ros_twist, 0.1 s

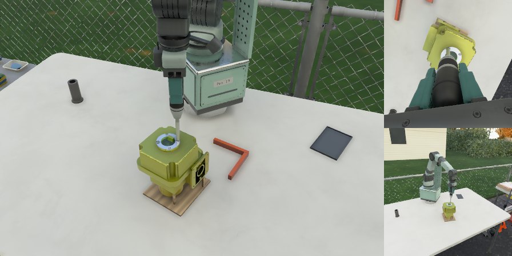R 270 373 357, 0 0 -100, 41 91 0, 36. Camera 514 995 810, -32 -69 -65, -91 42 0

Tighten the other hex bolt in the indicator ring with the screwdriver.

twist: {linear: {x: -0.005, y: 0.004, z: 0.000}, angular: {x: 0.00, y: 0.00, z: 0.00}}
gripper: {position: 0.001}
